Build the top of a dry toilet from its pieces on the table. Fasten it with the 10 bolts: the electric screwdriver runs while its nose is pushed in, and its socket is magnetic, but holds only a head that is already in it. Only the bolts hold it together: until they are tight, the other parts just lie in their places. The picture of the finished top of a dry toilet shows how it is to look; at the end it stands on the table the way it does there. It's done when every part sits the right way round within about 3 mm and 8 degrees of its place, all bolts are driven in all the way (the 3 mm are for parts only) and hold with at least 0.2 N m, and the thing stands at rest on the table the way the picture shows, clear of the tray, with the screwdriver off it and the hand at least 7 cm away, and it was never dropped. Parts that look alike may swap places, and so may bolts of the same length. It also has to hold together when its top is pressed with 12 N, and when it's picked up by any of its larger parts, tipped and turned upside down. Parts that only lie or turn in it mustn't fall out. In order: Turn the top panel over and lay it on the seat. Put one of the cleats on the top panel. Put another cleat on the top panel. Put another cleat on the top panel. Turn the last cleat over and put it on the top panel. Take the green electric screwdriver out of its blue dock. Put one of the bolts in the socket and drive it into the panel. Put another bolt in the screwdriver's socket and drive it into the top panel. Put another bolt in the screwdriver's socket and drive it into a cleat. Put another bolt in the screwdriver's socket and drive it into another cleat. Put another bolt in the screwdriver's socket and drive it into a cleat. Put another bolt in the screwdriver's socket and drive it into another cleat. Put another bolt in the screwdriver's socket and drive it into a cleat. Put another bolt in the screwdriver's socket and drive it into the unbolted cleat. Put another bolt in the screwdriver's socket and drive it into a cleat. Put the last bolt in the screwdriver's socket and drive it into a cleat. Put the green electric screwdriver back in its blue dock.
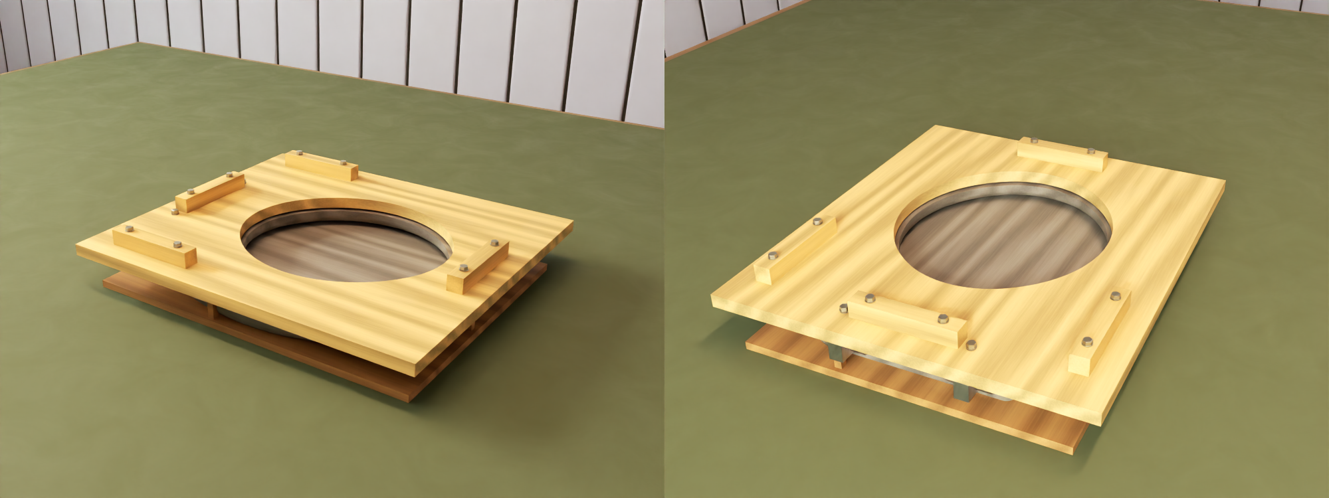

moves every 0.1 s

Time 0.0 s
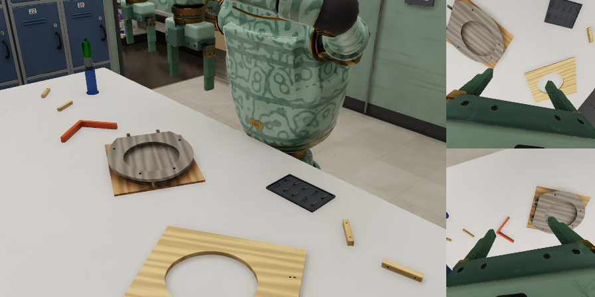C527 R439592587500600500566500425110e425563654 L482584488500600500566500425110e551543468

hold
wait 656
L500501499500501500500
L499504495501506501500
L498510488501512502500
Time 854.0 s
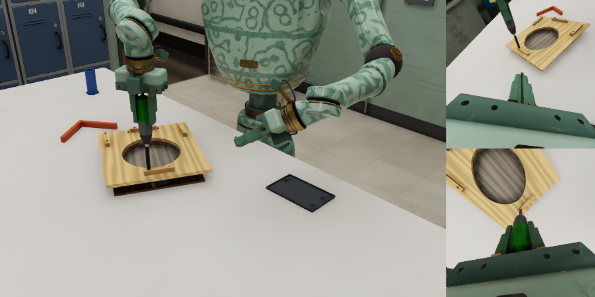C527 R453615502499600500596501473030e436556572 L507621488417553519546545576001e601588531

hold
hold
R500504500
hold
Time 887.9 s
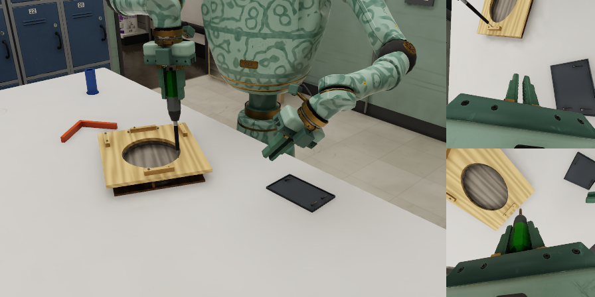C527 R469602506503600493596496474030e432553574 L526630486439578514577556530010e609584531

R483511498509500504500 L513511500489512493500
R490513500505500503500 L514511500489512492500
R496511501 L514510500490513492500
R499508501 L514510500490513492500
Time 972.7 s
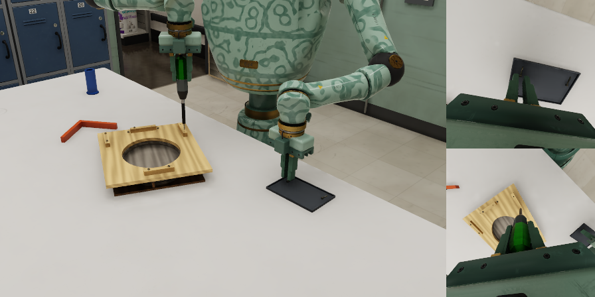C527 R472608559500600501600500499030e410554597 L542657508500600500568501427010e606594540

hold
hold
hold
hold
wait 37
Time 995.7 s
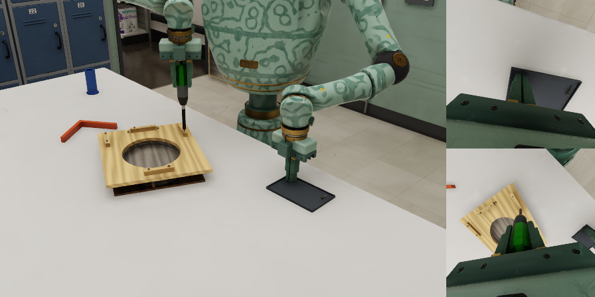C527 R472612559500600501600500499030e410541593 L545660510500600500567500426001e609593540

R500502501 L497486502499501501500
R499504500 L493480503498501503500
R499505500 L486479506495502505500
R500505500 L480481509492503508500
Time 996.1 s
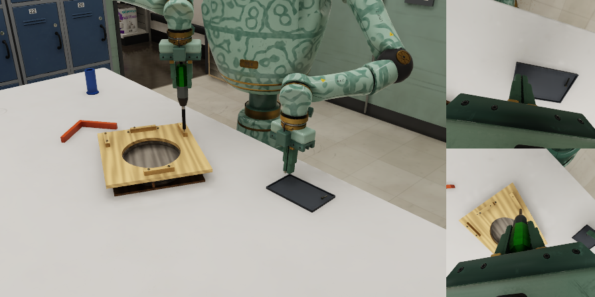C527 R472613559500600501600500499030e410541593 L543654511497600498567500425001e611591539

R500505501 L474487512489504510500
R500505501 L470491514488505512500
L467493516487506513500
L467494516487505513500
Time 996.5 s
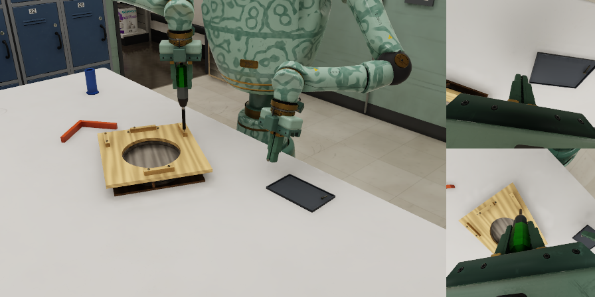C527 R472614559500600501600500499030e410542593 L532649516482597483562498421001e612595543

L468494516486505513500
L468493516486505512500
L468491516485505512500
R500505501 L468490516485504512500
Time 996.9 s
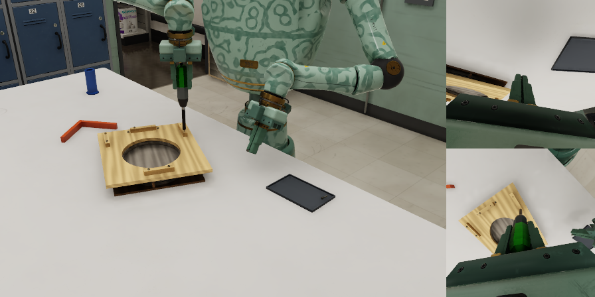C527 R472614559500600501600500499030e410542593 L517646524462585465556492418001e610600550

L471491516486504511500
L475492514488504509500
L481493510491503507500
L487495507494502505500
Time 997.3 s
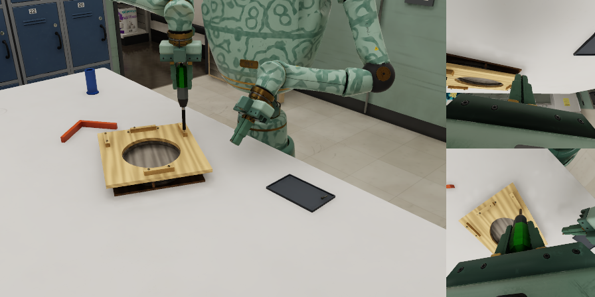C527 R472614559500600500600500499030e410542593 L507643529450574455553485417001e607604556

L494498504497501503500
hold
L500500500
hold
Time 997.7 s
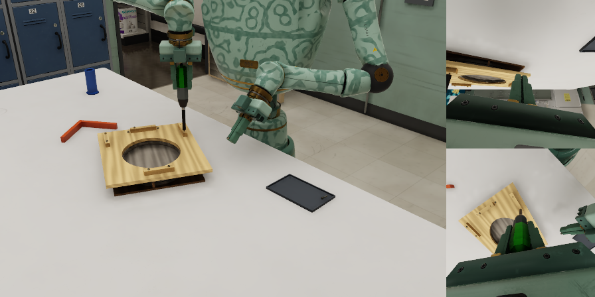C527 R472614559500600500600500499030e410542593 L505642531446570453553484417001e607605557

R500504501
hold
R500504501
hold
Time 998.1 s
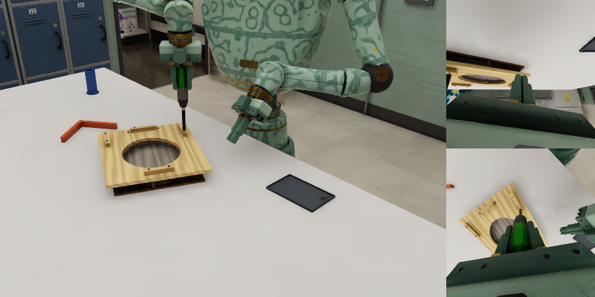C527 R472614559500600500600500499030e410542593 L505642531446570453553484417001e607605557

hold
R500504500
hold
R500504501
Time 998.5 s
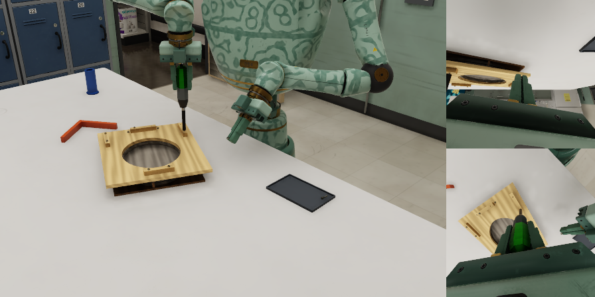C527 R472614559500600501600500499030e410542593 L505642531446570453553484417001e607605557

hold
R500504501
hold
hold
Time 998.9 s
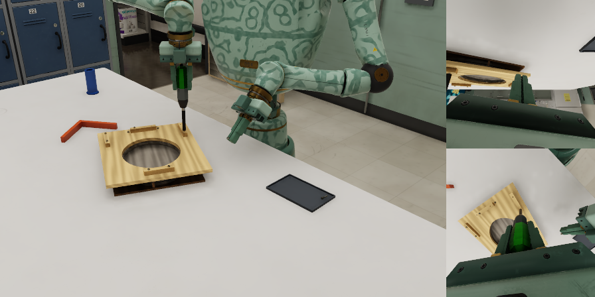C527 R472615559500600500600500499030e410542593 L505642531446570453553484417001e607605557

R500504500
hold
R500504501
R500504501
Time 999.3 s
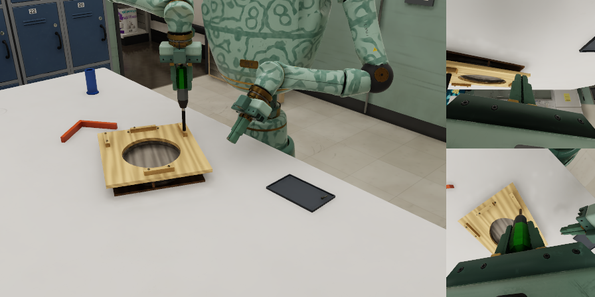C527 R472615559500600501600500499030e410542593 L505642531446570453553484417001e607605557

hold
hold
R500504500
R500505500
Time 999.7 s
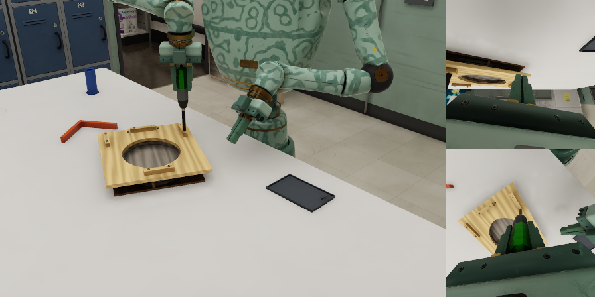C527 R472615559500600501600500499030e410542593 L505642531446570453553484417001e607605557

hold
hold
hold
hold
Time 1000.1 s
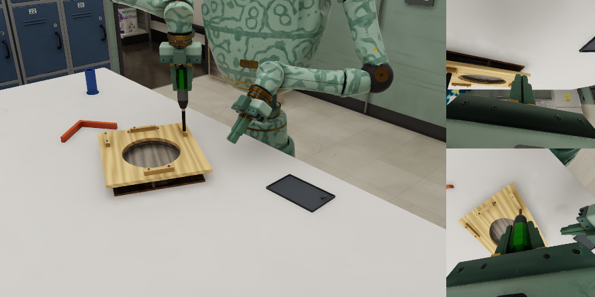C527 R472615559500600501600500499030e410542593 L505642531446570453553484417001e607605557

hold
hold
hold
hold
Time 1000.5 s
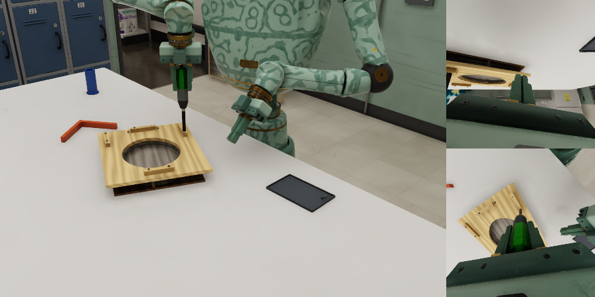C527 R472615559500600501600500499030e410543593 L505642531446570453553484417001e607605557

hold
hold
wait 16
R500504501
R500503501
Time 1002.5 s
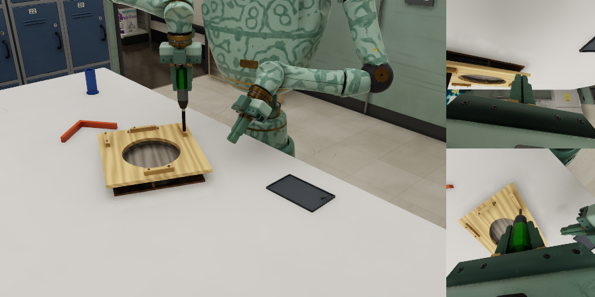C527 R472615559500600501600500499030e410543593 L505642531446570453553484417001e607605557

R500500501
R500498501
R500494500
R500490500
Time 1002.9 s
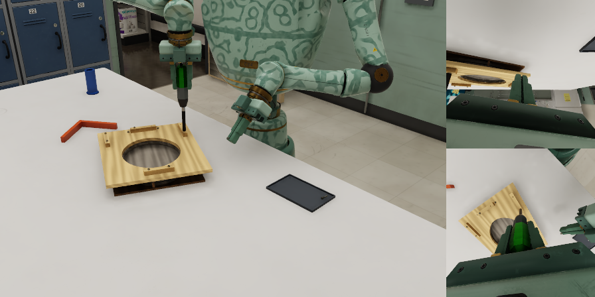C527 R471614559500600500600500499030e410542593 L505642531446570453553484417001e607605557

R500485500
R501481499500500499500
R502483494502500497500
R503486487503500494500
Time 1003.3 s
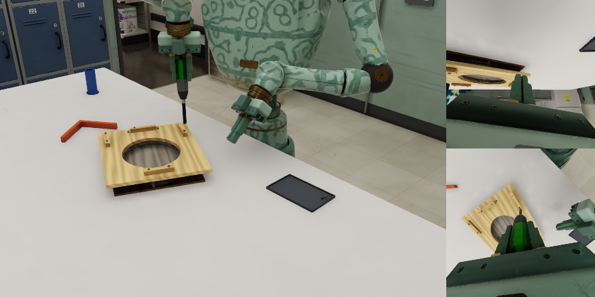C527 R472607557503600502600497499030e410537593 L505642531446570453553484417001e607605557

R505493479504500490500
R506498472505500487500
R507502468505500485500
R508503465505500484500
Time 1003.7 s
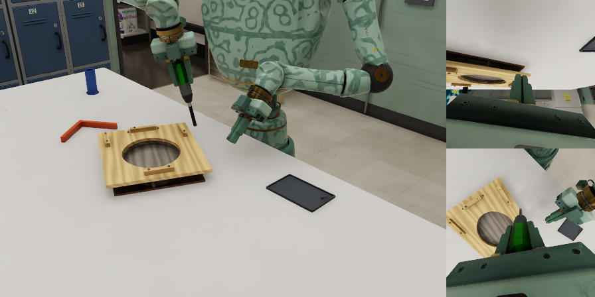C527 R474606547519598509598481498030e411541591 L505642531447570453553484417001e607605557

R508503465505500483500
R508502465506501483500
R507500465506501483500
R507499465506500484500
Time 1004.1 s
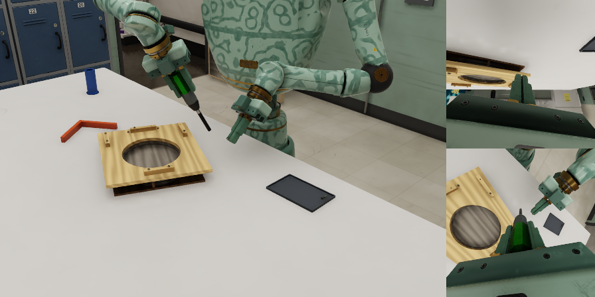C527 R477607530545587518589455495030e418548585 L505642531447570453553484417001e607605557

R508501469505500486500
R509504474504500488500
R509506482503500491500
R509508490502501494500
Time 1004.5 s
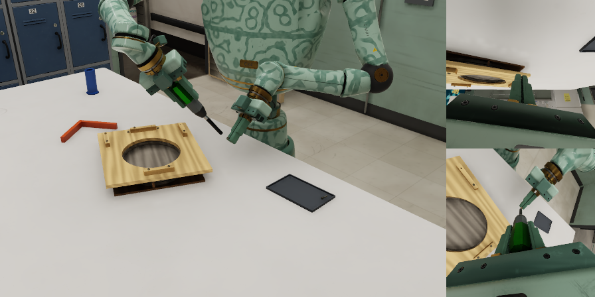C527 R480609521558578523581442492030e428554577 L505642531447570453553484417001e607605557

R507507497501501497500
R505505501
R502502501
hold
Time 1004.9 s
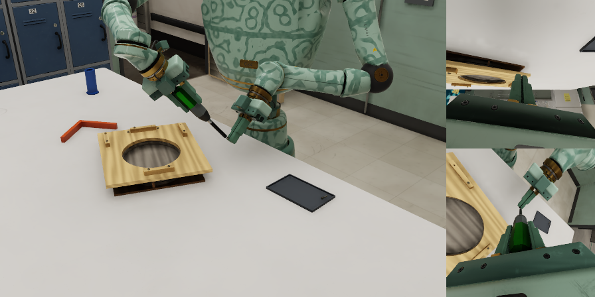C527 R482611520560577523580440491030e430556576 L505642531446570453553484417001e607605557

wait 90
R501499501
R501500503
R501500506
R501501506
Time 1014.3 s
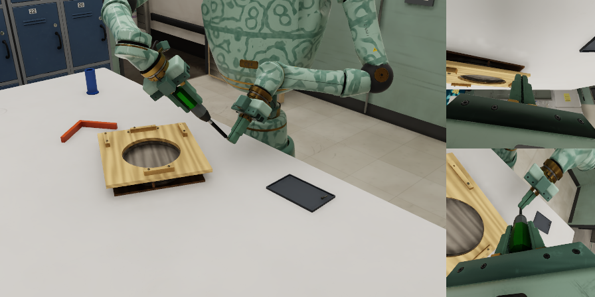C527 R482612521560577523580440491030e429557577 L505642531446570453553484417001e607605557

R502502504 L500499501
R503502502
R503501501
R502501501
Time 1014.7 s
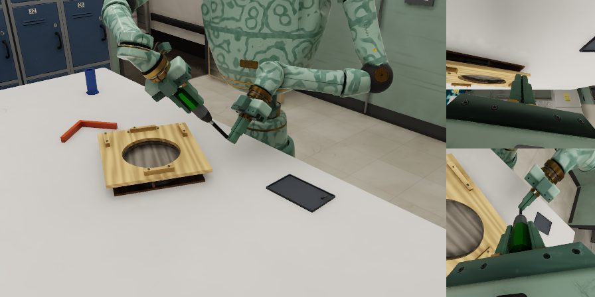C527 R483613522560577523580441491030e429557577 L505642531446570453553484417001e607605557

R501501501
L500499500499500500500
L500498500
hold
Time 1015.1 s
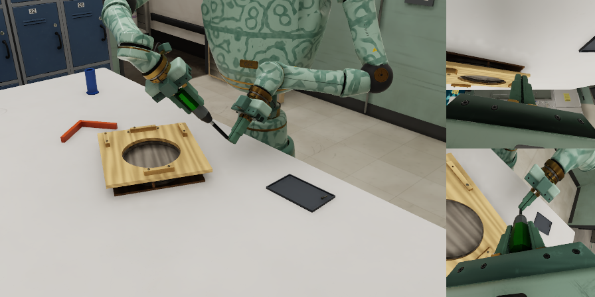C527 R483613522560577523580440491030e429558577 L505642531447570452553484417001e607605557

hold
Re502510502
hold
R501500501
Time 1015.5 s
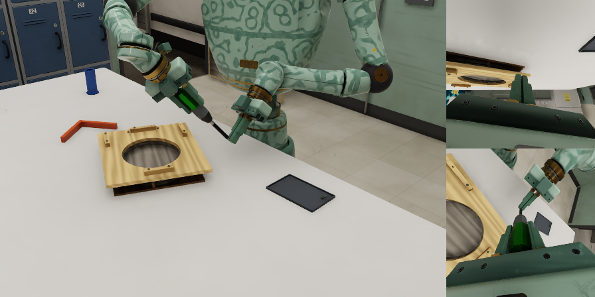C527 R483613522560577523580440491030e429560578 L505642531447570452553484417001e607605557

hold
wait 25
R502501501
R504503502
R505505502
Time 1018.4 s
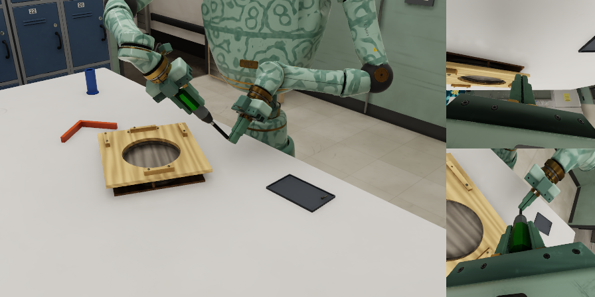C527 R484614522560577523580440491030e429560578 L505643531447570452553483417001e607605557

R505506502
R505505502
hold
R502501502
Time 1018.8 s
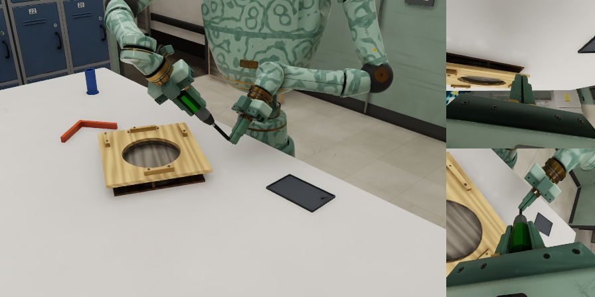C527 R484615522560577523580441491030e430561578 L506643531447571452553483417001e607605557

hold
R501499501
R500498500
R499498500
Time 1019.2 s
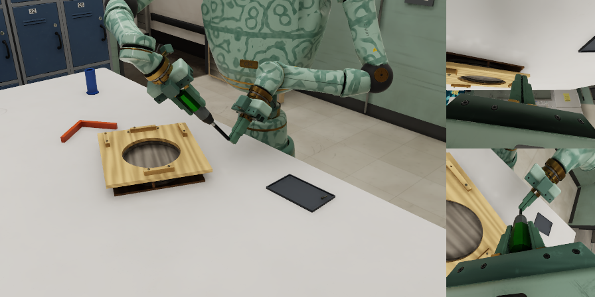C527 R484614522560577523580440491030e430561578 L505643531447570452553483417001e607605557

R500498500
hold
hold
hold
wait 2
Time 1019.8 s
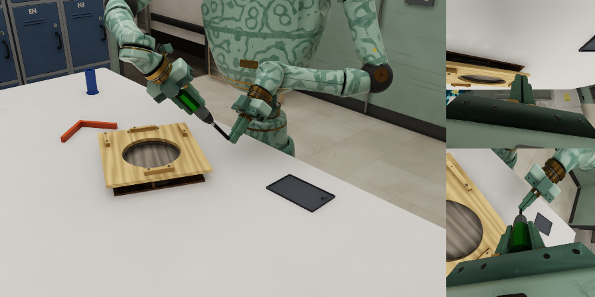C527 R484614522560577523580441491030e430560578 L505642531447570452553483417001e607605557

Re502510502
hold
hold
hold
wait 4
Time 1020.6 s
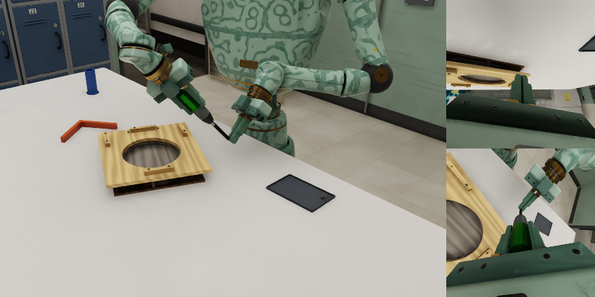C527 R484614522560577523580441491030e430563578 L505642531447570452553484417001e607605557

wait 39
L500500500500500500514
L500500500500500500508
hold
hold
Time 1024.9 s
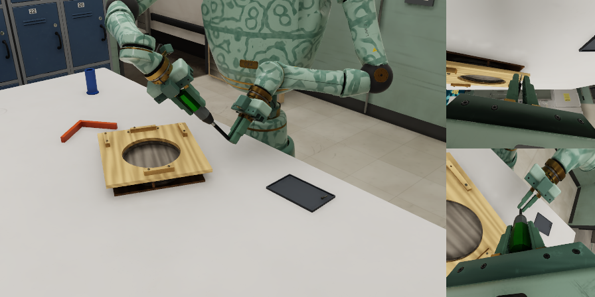C527 R484614522560577523580440491030e430563579 L505642531447570452553484417009e606605557

R499498500 L501499501
R498497500 L502497503
R497495500 L504494505
R497491499 L507490507
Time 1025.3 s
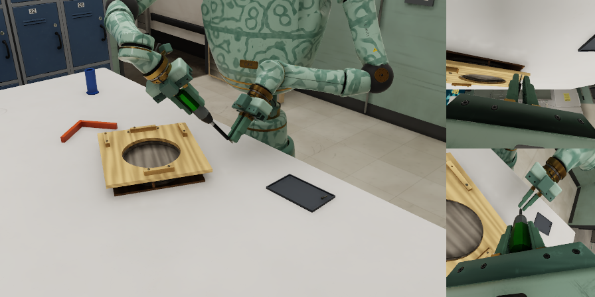C527 R483613522560577523580440491030e430563579 L506641532447570452553484417009e607605558

R497486499 L509488508
R496482499 L508490507
R497480500 L505493505
R498482500
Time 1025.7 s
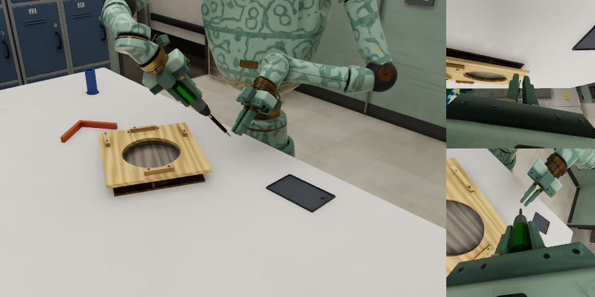C527 R482607522560577523580440491030e428559578 L509637534447570452553484417009e610605559

R499486500
hold
hold
hold
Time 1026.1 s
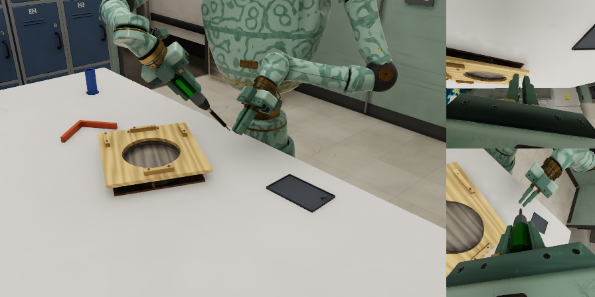C527 R482604522560577523580440491030e428558578 L509637534447570452553484417009e610605559

hold
hold
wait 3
B500500494
B500500481
